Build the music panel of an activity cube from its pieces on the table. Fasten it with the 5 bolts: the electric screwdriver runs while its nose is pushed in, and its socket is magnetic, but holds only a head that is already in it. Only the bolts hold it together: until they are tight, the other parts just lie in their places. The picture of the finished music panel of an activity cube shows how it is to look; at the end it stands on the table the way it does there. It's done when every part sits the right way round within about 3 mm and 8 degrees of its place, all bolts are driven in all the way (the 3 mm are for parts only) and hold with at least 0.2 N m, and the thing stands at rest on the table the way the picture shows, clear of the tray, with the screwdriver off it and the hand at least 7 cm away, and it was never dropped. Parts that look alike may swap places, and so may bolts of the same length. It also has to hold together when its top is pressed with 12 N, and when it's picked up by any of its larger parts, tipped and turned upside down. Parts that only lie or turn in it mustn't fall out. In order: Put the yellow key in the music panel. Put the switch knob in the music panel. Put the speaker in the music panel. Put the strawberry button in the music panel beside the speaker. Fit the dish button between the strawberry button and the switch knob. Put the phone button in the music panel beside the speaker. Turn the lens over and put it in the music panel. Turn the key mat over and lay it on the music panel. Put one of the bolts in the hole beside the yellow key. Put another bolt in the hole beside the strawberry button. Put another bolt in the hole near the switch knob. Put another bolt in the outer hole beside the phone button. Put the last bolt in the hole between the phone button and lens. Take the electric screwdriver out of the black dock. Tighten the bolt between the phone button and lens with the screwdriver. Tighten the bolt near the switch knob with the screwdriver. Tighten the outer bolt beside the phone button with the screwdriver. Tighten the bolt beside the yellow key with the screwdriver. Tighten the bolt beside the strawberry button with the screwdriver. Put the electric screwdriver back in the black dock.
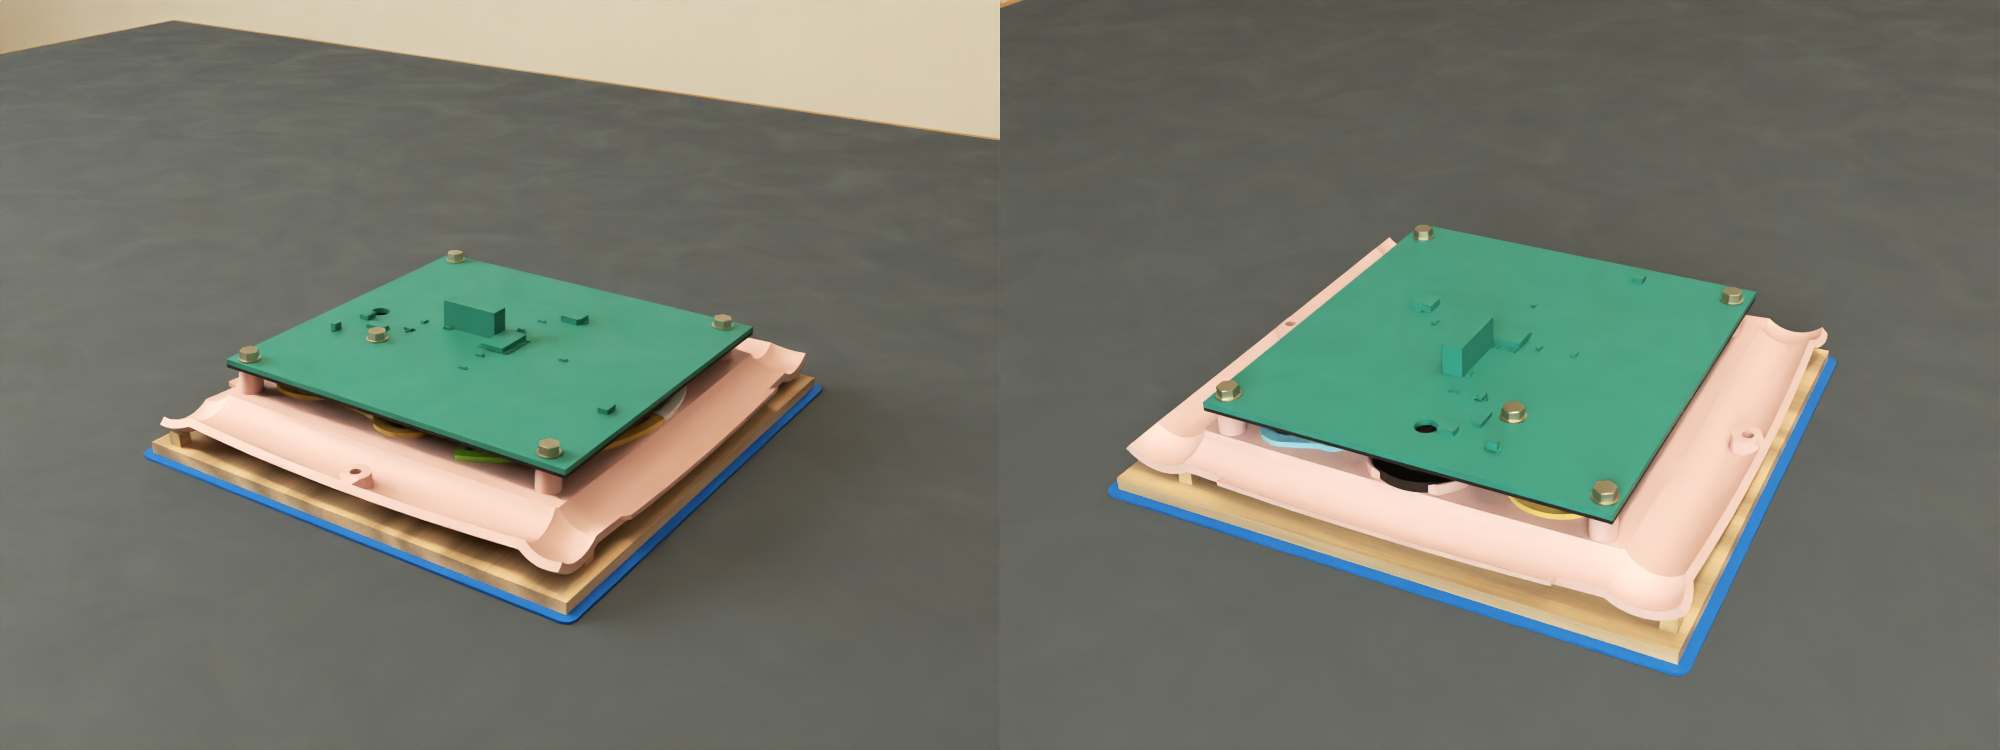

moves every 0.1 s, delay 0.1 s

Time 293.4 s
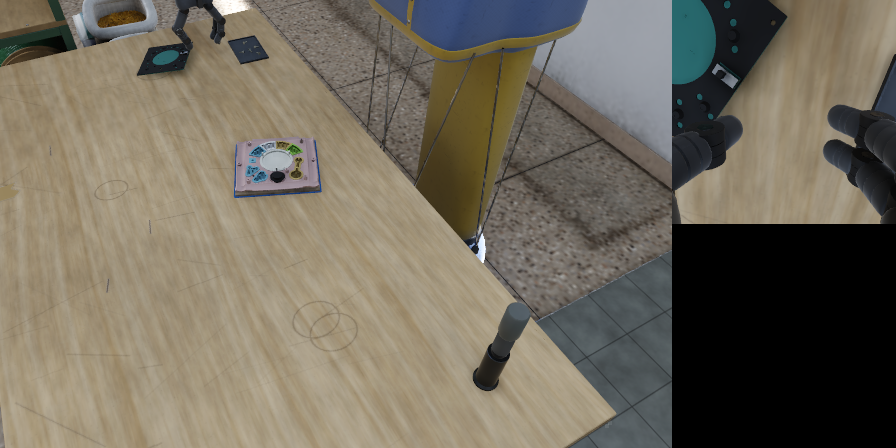C548 R395713634500600501583500556065t500456676i515543678m485544678e437591725

hold
hold
hold
hold
hold
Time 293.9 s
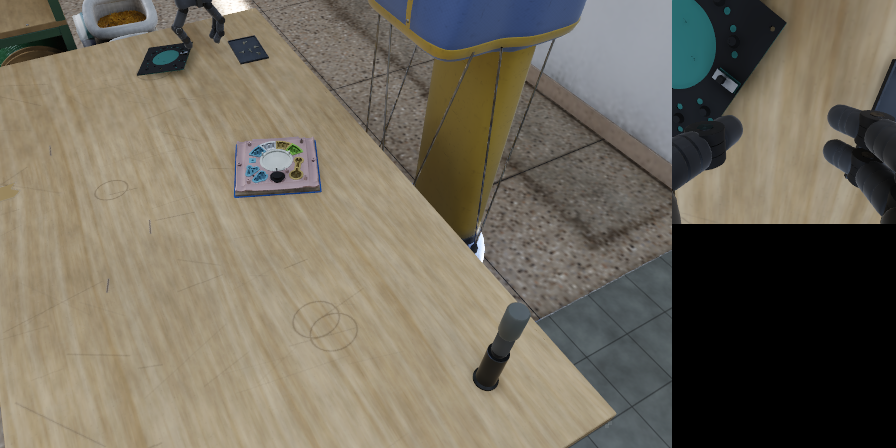C548 R394713635500600501583500556065t500456676i515543678m485544678e437591726

hold
hold
hold
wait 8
R500496499499502502500t500502500i500498500m500498500
R498492498497506505500t500509499i500493499m500493499
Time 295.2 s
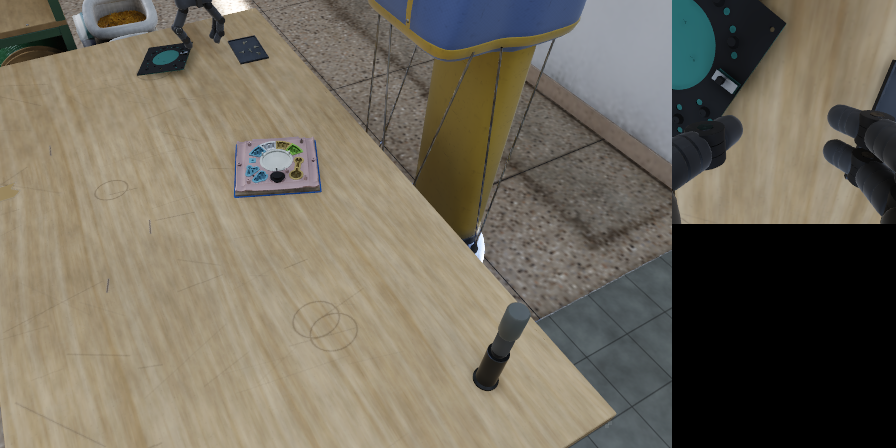C548 R394713635500600500583500556065t500456676i515543678m485544678e437591726

R494490497495511509500t500517497i500488498m500487498
R490489496493516513500t500526493i500480496m500479496
R486491495492519516500t500522494i500482497m500481496
R483497494493521520500t500521493i500480496m500480495
R484504493494521520500t500511498i500487498m500488498
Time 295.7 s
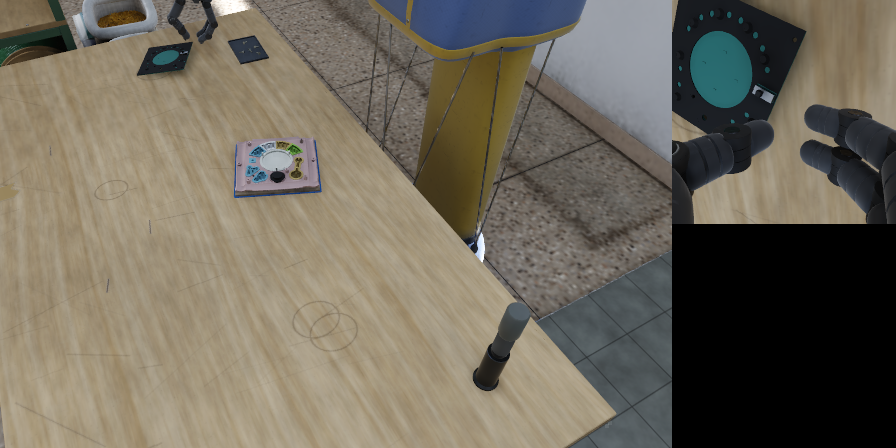C548 R387709633476597493592525530016t500483670i515522674m485522674e445590733

R487508492496519518500t500506500m500492500
R490510493498516516500t500484508i500510505m500510505
R494510495499512512500m500512505
R497506496499507508500
R500502498500503504500
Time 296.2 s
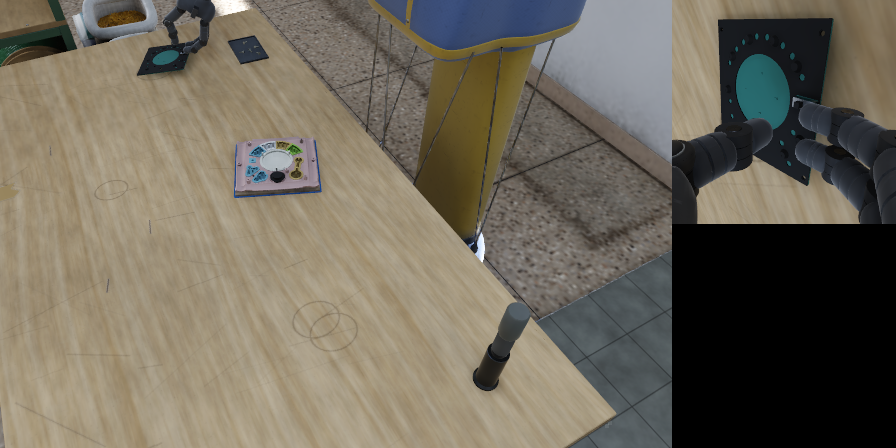C548 R380714630449586500586551501022t500477675i515522677m485522677e442594731

Rt500498501
hold
hold
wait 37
R503501499
R506507499
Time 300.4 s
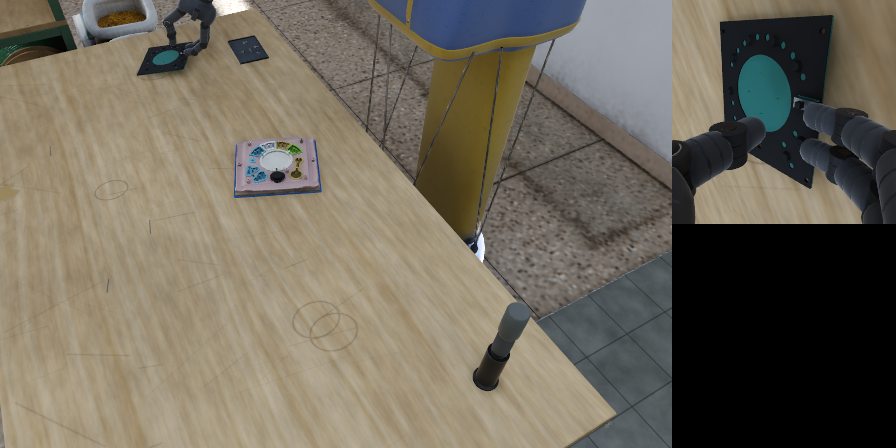C548 R380714629447585501585553500028t500474677i515524678m485524678e441595730

R508512498
R508513498
R506510499
R503507500
R502505500
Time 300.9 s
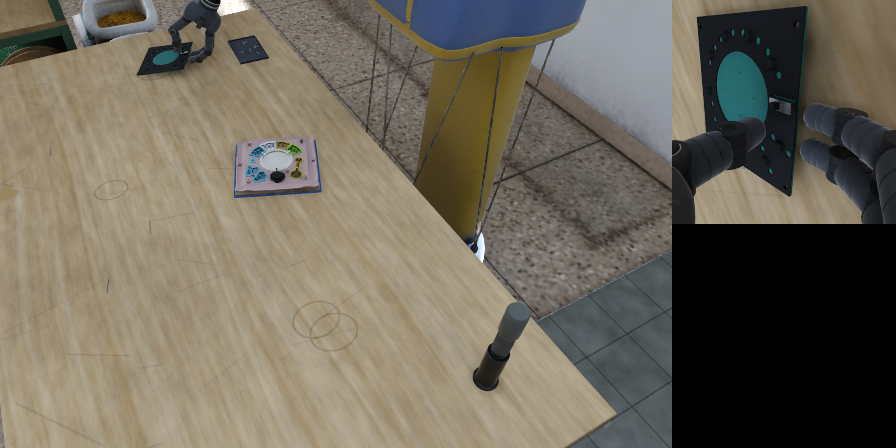C548 R383721629447585501585553500028t500474677i515524678m485525678e440597729

R501502500
hold
hold
hold
hold
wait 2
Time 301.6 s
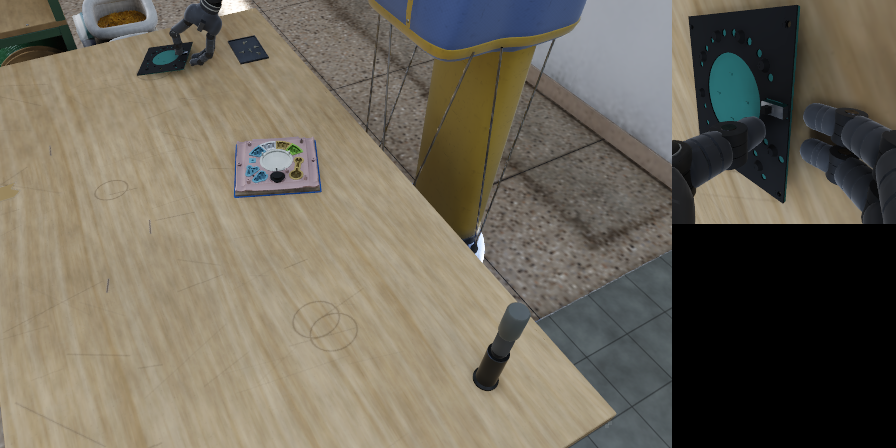C548 R383723629447585501585553500028t500474677i515524678m485525678e440597729

hold
R501499499
R501500499
R501500500
R501500500
hold
R501499499
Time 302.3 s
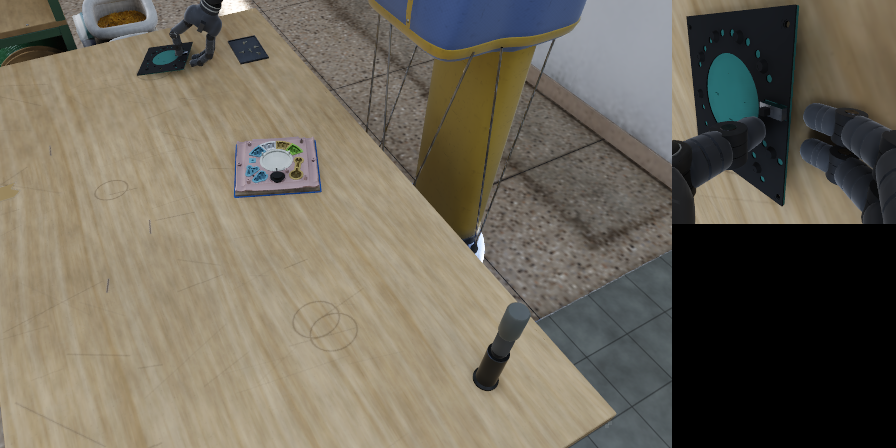C548 R382723629447585501585553500028t500474677i515524678m485524678e440598729

R501499499
R502500499
R502500499e501497501
R501498499
hold
hold
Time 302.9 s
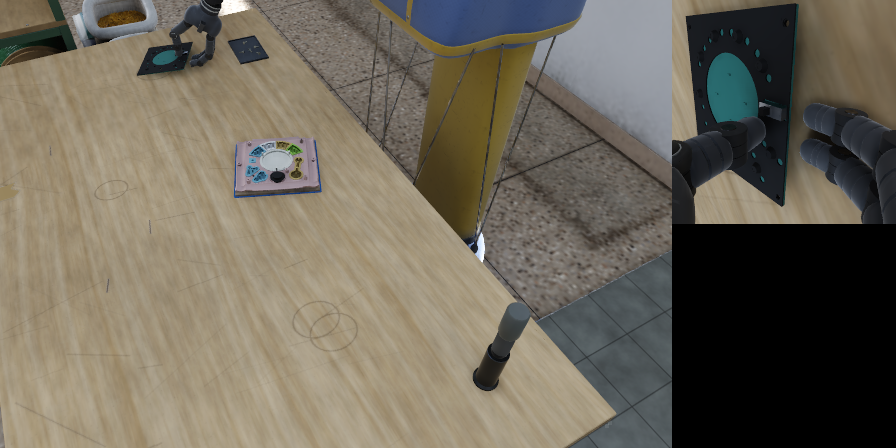C548 R382724629447585501585553500027t500474677i515524678m485524678e440597728

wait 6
Rt500502500i500499500m500499500
R500499500
R498500500499500501500t500505498i500496499m500497499
R496500499t500507498i500495499m500495499
R496499500i500495499
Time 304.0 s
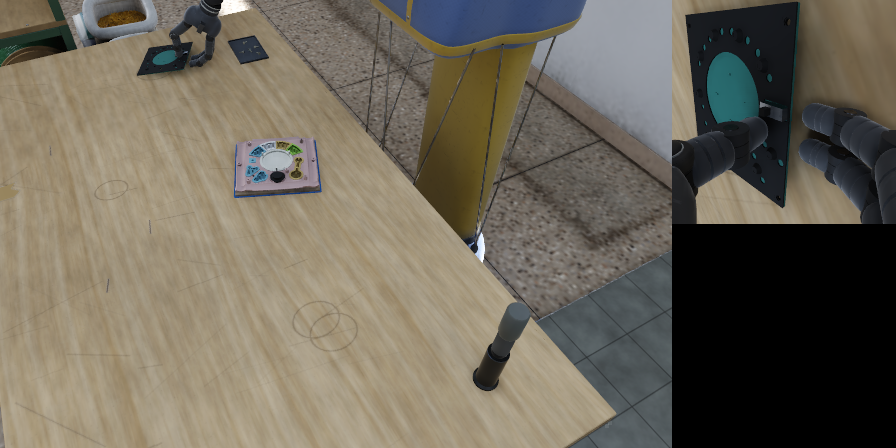C548 R382724629447585500585553500024t500476676i515523678m485523677e440597728

R497498499t500504499m500496499
R499496499t500503500i500497500m500497500
R501492499m500497500
R500489500t500503499i500497499
R499486500t500504499i500496499m500496499
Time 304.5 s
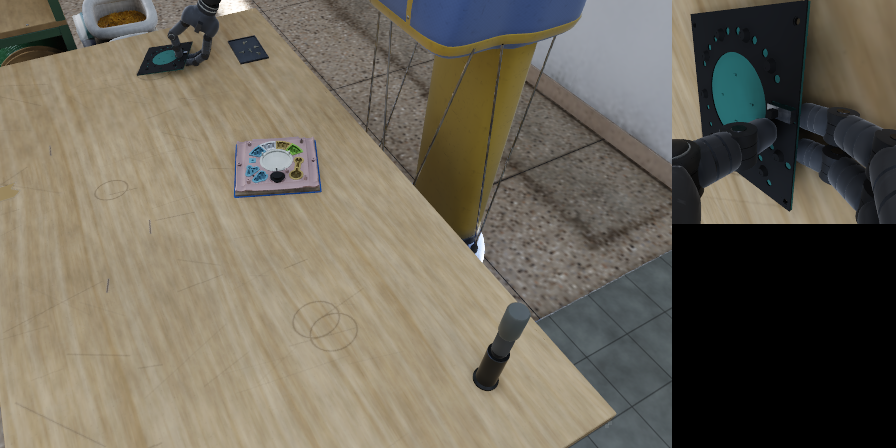C548 R380723629447585500585553499012t500483675i515518677m485518677e440597729

R498484500
R497481501
R495479500t500502500i500497500m500497500
R492477499t500502500
R490475499t500502500m500497500
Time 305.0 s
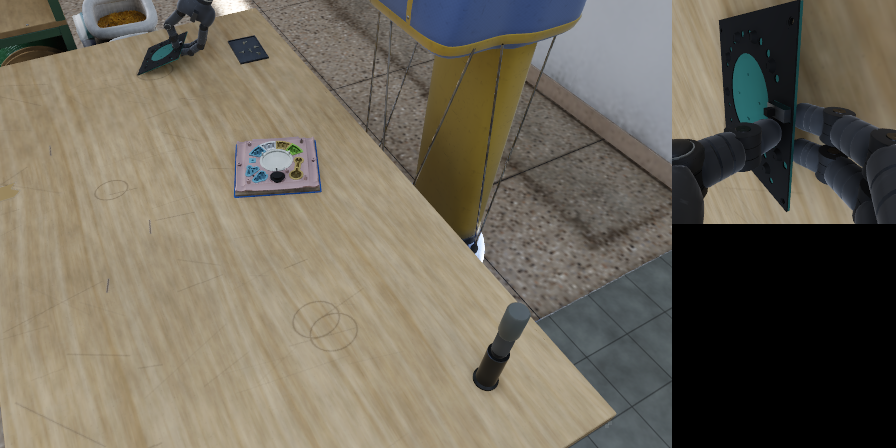C548 R378715629447585499585553499005t500487674i515514676m485515676e442594730

R487476498t500503499i500497499m500497499
R483477498m500497499
R480480499
R478482500t500502500i500498500
R478486500501500496500
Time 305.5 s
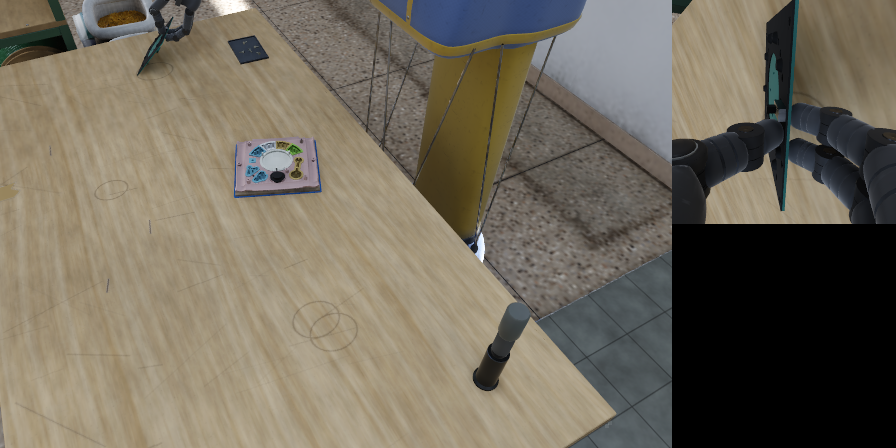C548 R369703629447585500585553499001t500488674i515512676m485512676e441592730

R477489498501500490500
R477492498500500487500t500503500i500497500m500497500e483495484
R477495499500500486500t500503499i500497499
R482497499500500488500
R487497500500500490500t500504499i500496499m500496499
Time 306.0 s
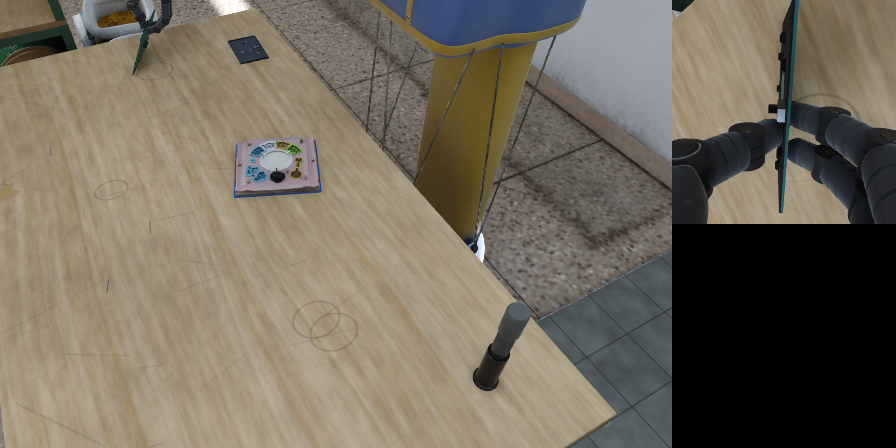C548 R356698629463593499593537500000t500489675i515512677m485512677e434590723

R490496500501500493500
R492496499501501495500
R495495498499504493500i500495499
R499492500496509491500
R503492502495511490500t500505498m500495498
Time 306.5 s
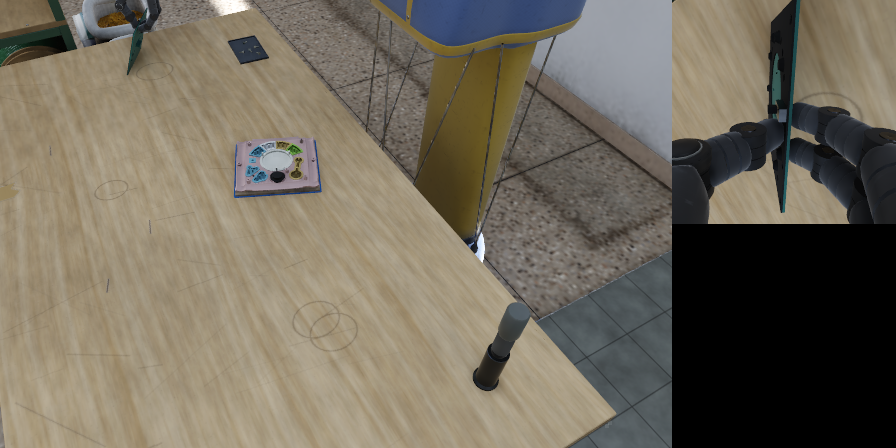C548 R351697629478597499597522497000t500489675i515511677m485512677e428589717

R505493503495511490500
R507494503496512489500
R509495504496512489500
R510496505495512489500
R510497506495512489500
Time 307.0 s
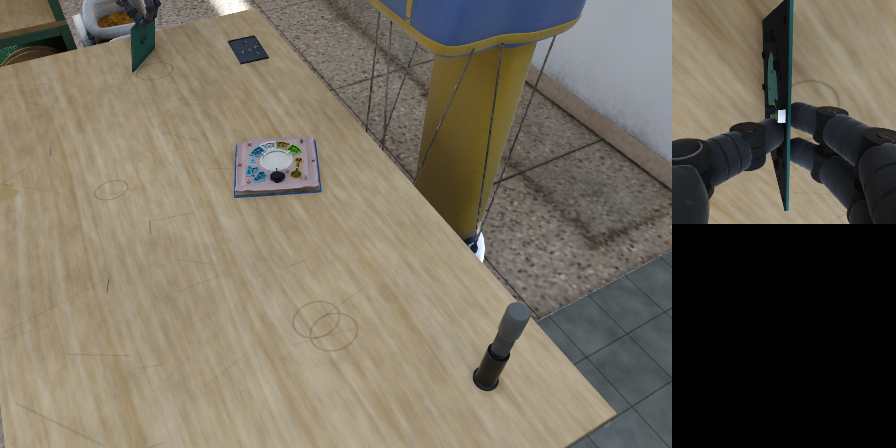C548 R354694630497600493597501474000t500489675i515511678m485512677e427589716

R510498506495512489500
R511498506495512489500m500494498e501497501
R511499506495511489500
R512500505495511489500e502497502
R512502506495512489500
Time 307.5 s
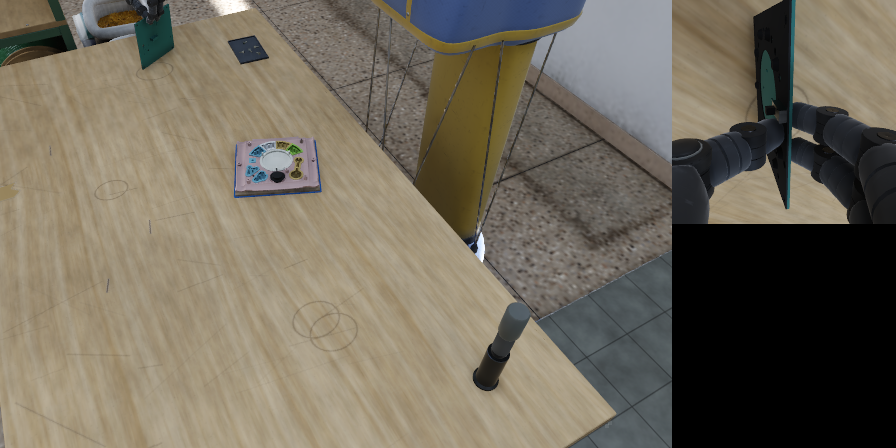C548 R359694634515597482586479454000t500489675i515511678m485512678e428588717

R510499506494512489500
R509501506494512489500
R508503504495512489500
R505504503495512489500
R503507502495511489500
